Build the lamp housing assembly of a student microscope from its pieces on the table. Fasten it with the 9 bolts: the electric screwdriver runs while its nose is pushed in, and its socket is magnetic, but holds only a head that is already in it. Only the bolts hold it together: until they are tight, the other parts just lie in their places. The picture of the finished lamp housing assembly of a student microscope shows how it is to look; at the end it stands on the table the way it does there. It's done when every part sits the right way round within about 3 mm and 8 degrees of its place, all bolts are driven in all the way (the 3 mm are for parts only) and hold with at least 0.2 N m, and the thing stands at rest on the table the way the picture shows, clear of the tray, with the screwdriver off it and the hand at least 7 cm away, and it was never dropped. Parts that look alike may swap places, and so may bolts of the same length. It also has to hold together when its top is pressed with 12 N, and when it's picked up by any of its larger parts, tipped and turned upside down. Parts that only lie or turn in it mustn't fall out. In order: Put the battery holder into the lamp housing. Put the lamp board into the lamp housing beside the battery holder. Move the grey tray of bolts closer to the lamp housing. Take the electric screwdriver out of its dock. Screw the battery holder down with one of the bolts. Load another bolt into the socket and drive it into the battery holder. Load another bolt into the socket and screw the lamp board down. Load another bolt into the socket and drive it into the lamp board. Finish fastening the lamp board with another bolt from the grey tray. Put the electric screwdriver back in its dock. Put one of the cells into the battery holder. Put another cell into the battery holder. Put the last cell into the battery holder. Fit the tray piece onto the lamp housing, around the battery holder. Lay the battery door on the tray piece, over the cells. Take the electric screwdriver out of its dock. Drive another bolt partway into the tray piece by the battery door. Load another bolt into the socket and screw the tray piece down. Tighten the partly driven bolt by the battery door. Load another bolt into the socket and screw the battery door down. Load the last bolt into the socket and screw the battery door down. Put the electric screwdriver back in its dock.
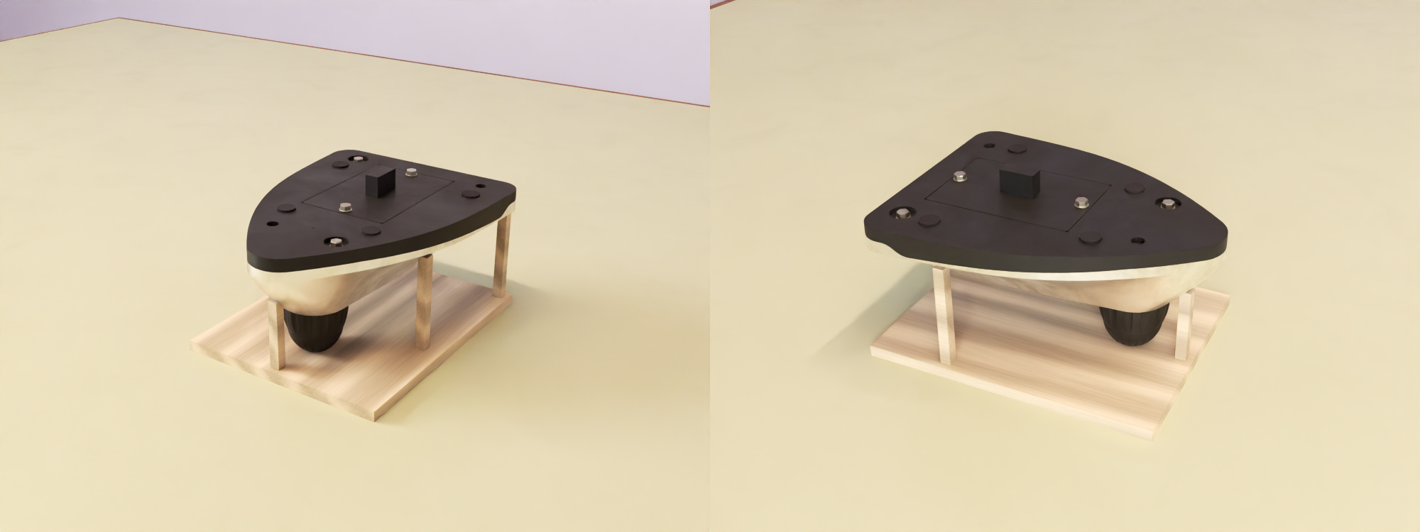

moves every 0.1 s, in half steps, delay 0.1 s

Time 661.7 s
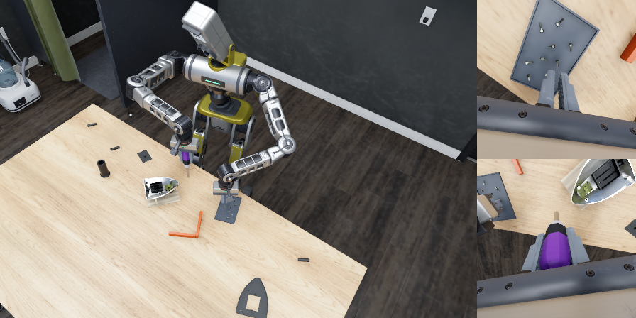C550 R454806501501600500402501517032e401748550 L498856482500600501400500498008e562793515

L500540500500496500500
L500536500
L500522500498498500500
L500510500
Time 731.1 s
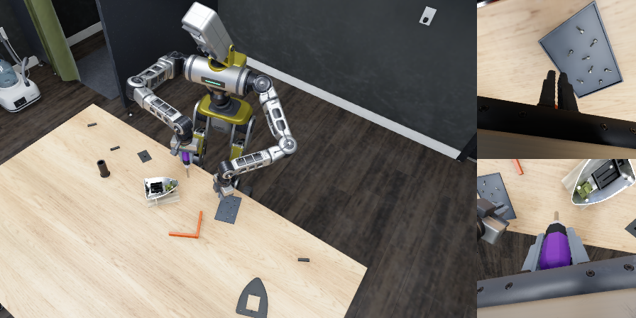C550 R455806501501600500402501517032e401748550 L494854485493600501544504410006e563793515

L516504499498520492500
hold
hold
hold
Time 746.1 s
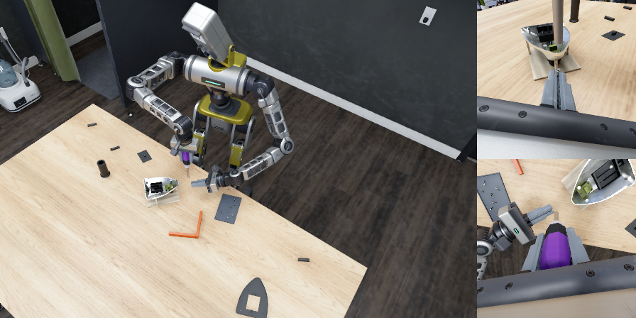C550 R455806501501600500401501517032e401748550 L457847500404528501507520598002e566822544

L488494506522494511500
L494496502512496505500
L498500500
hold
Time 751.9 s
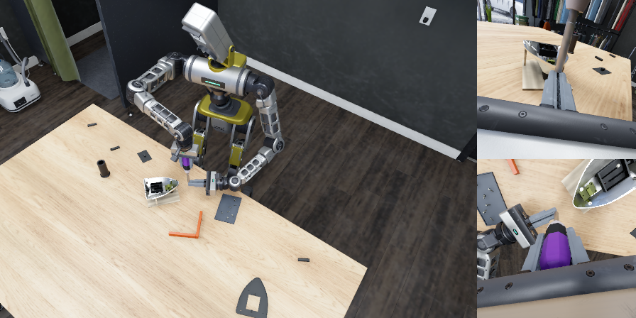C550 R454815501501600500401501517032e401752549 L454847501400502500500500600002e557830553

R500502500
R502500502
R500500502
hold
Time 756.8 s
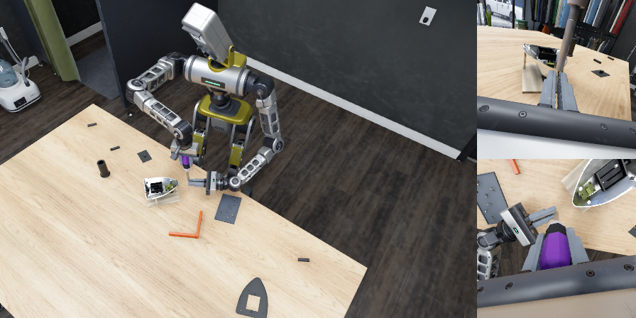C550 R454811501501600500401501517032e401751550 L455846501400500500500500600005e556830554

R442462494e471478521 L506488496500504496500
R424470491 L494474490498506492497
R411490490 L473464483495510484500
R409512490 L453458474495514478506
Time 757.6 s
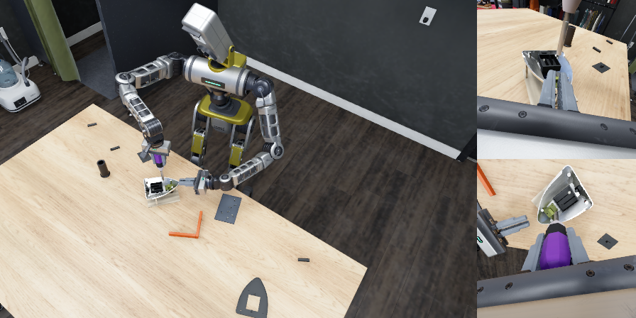C550 R426808498501600500402501517032e386751559 L445836495403521513514503599006e551819531

R492524498 L437514467495522470500
R498516500 L449526474495516476500
R500508500 L467528483495510484500
R500504502 L482526491498506490500
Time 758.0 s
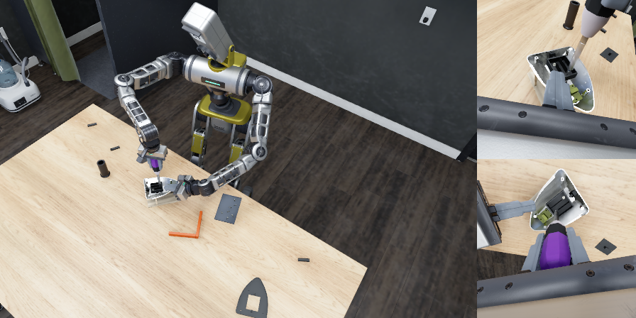C550 R421815497501600500402501517032e385753560 L429838486415545528532501595000e529806518

L492522494
L498516498
R502498500 L502508498
L500504500
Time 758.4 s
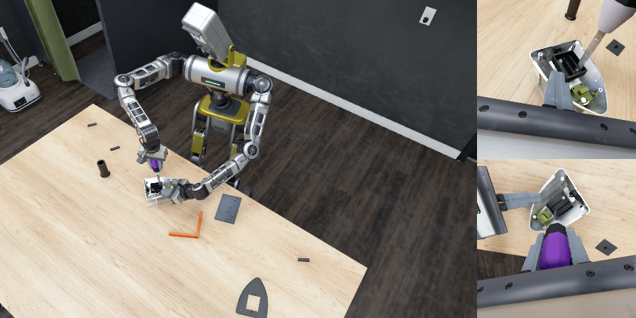C550 R421816498501600500402501517032e385754560 L426843485419549531535500594000e522804518

hold
hold
hold
hold
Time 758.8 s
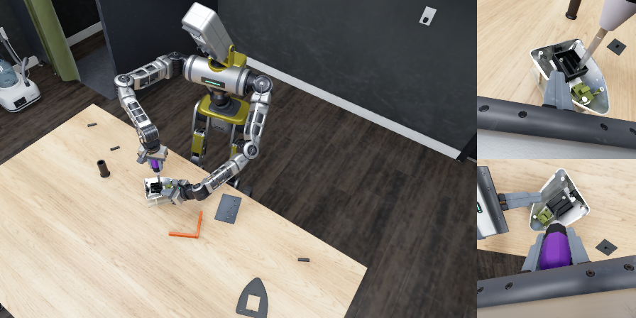C550 R421816497501600500402501517032e385754560 L426844485418549530535501594000e522804518

hold
hold
hold
hold
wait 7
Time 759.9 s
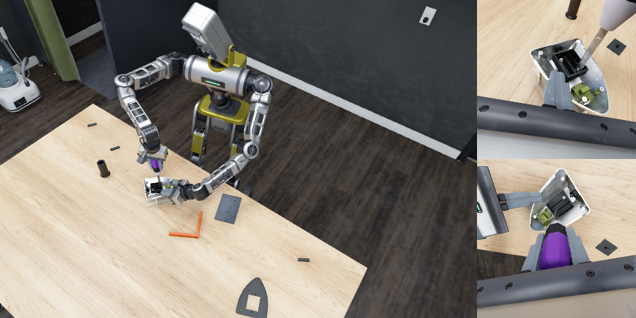C550 R421816497501600500402501517032e385754560 L426844485418549530535501594000e522804518

hold
hold
hold
hold
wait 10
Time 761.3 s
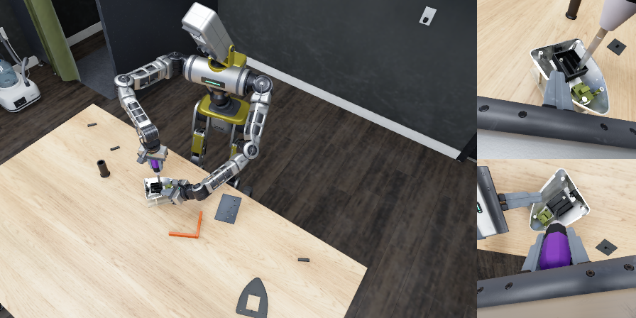C550 R421816497501600500402501517032e385754560 L426844485418549530535501594000e522804518

hold
hold
hold
hold
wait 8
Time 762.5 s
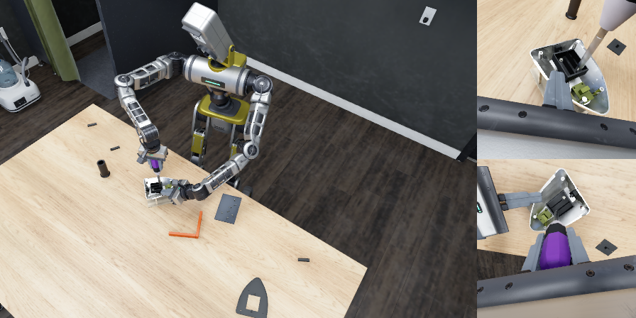C550 R421816497501600500402501517032e385754560 L426844485418549530535501594000e522804518

hold
hold
hold
hold
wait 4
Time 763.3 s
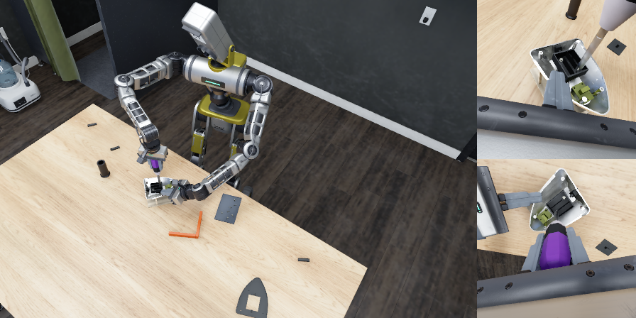C550 R421816497501600500402501517032e385754560 L426844485418549530535501594000e522804518

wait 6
R500500498
R500502498
R500502500
hold
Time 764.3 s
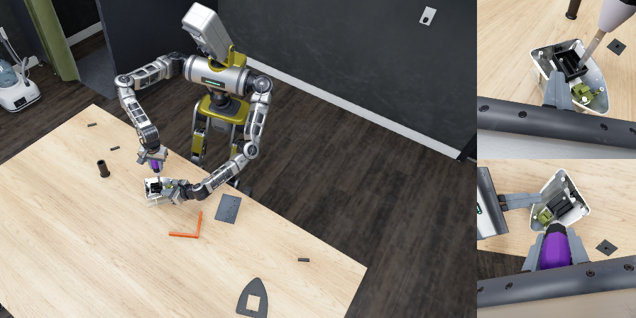C550 R421816497501600500402501517032e385754559 L426844485418549530535501594000e522804518

R500500502
R500502502
R500502500
R500502500
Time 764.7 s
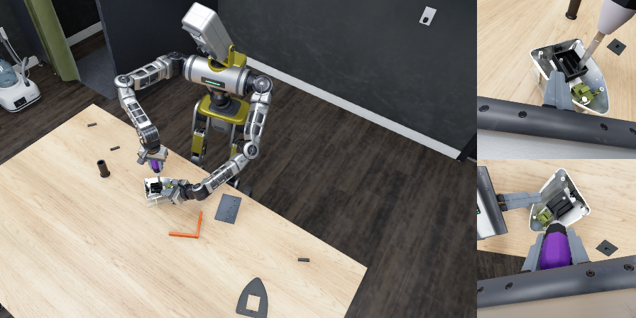C550 R421817497501600500402501517032e385755559 L426844485418549530535501594000e522804518

hold
R502502500
R502502500
R500502500
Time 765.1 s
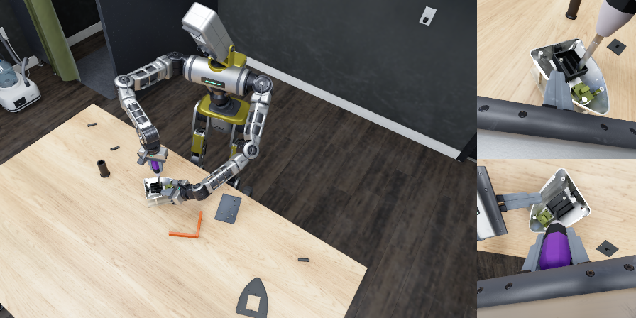C550 R421818497501600500402501517032e385755559 L426844485418549530535501594000e522804518

hold
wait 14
R498500502
R498502502
hold
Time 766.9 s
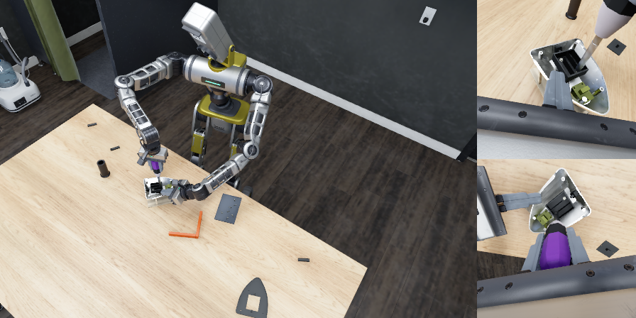C550 R421818497501600500401501517032e385755559 L426844485418549530535501594000e522804518

R500502500
hold
R500502500
hold
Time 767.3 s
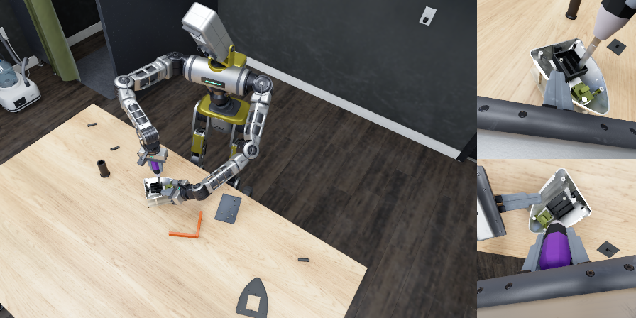C550 R421819497501600500402501517032e385756559 L426844485418549530535501594000e522804518

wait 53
R500500502
R500498502
R498496502
hold
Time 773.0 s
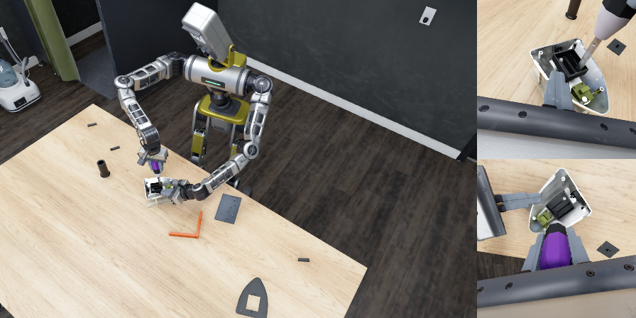C550 R421819498501600500402501517032e385756560 L426844485418549530535501594000e522804518

hold
R500498500
R500500500
hold
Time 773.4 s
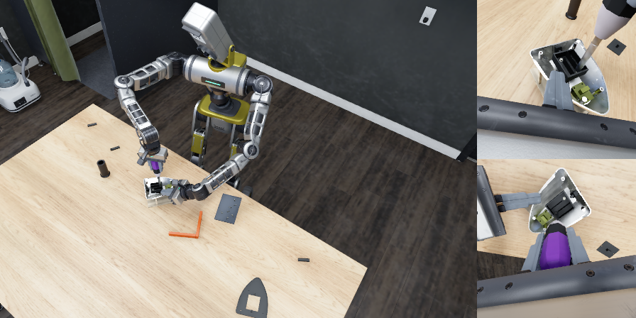C550 R421819498501600500402501517032e385756560 L426844485418549530535501594000e522804518

R500502502
hold
R498502502
hold
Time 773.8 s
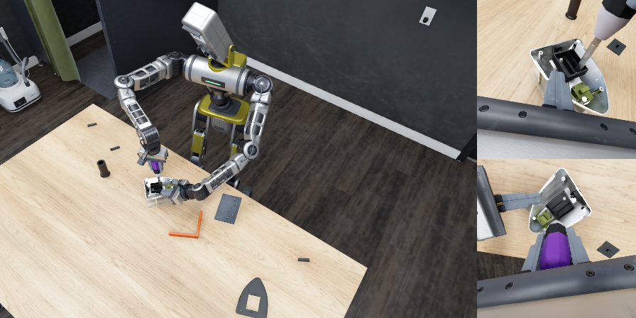C550 R421819498501600499402501517032e385756560 L426844485418549530535501594000e522804518

hold
hold
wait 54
R500498500
R498496500
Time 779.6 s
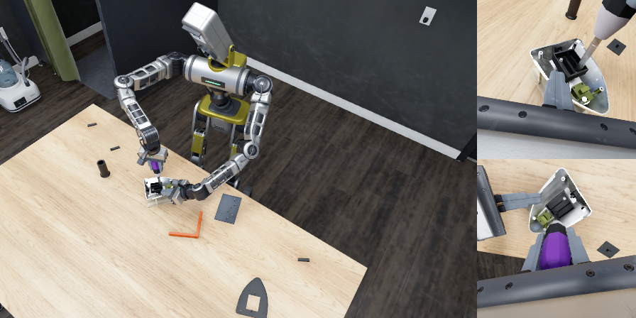C550 R421819498502600499402502517032e384756560 L426844485418549530535501594000e522804518

R498496502
L500500500
hold
R500498500
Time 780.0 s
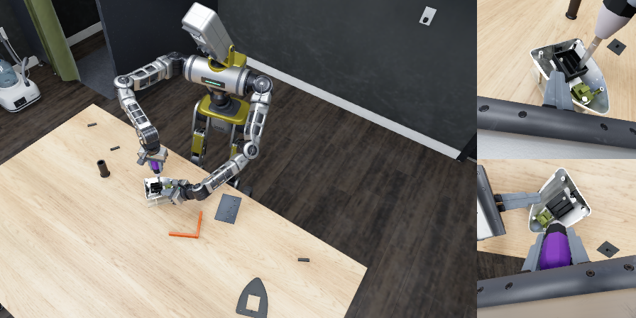C550 R421819498502600500402502517032e384756560 L426844485418549530535501594000e522804518

R500500500
R500502502
R498502502
L500500500
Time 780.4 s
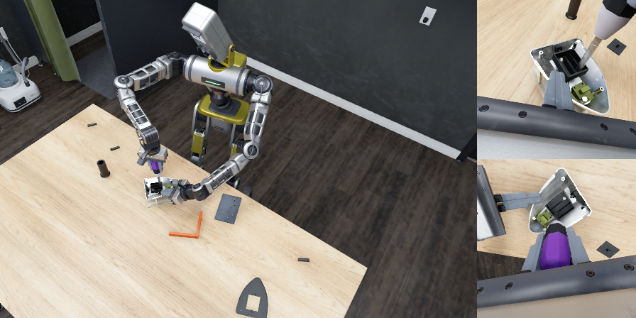C550 R421819498501600499402501517032e384756560 L426844485418549530535501594000e522804518

hold
hold
hold
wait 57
R498498500
